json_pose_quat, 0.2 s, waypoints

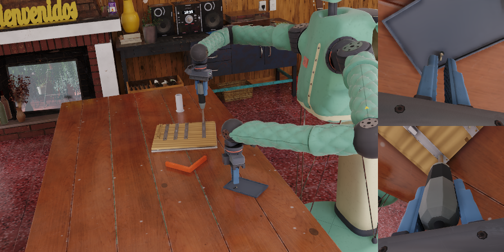R 594 -308 949, 0 1 -100, 71 -71 0, 34. L 616 340 803, 0 0 -100, -3 100 0, 10. Camera 1000 1741 1659, -14 -91 -39, -98 19 -8
{"right": {"position": [0.594, -0.308, 0.949], "rotation": [0.002, -0.924, -0.382, -0.003], "gripper": 0.034}, "left": {"position": [0.616, 0.340, 0.803], "rotation": [0.001, -0.015, 1.000, -0.001], "gripper": 0.010}}

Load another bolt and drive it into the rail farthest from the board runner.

{"right": {"position": [0.594, -0.307, 0.945], "rotation": [0.002, -0.924, -0.382, -0.002], "gripper": 0.000}}
